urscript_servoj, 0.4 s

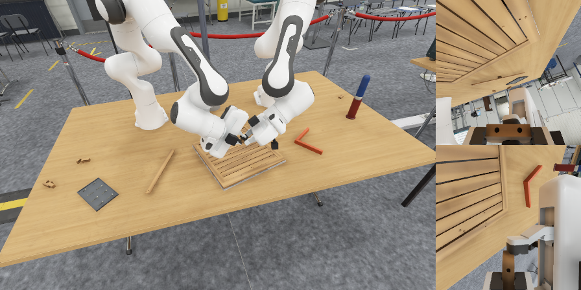R joints 15 21 16 125 87 40 -53, 530 9 922, 1 81 -59, -13 58 80, 10. L joints -3 21 30 129 82 39 -158, 531 32 919, 0 -81 -58, 93 -21 30, 40. Camera 1155 -205 1467, -74 14 -65, 23 97 -5
servoj([0.2607, 0.3610, 0.2880, 2.1863, 1.5270, 0.6902, -0.9181]) # right
rq_move(224) # right
servoj([-0.0474, 0.3629, 0.5214, 2.2468, 1.4281, 0.6791, -2.7580]) # left
rq_move(127) # left

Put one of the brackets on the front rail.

servoj([0.2610, 0.3607, 0.2879, 2.1863, 1.5263, 0.6895, -0.9170]) # right
rq_move(255) # right
servoj([-0.0496, 0.3575, 0.5213, 2.2509, 1.4278, 0.6820, -2.7573]) # left
rq_move(80) # left
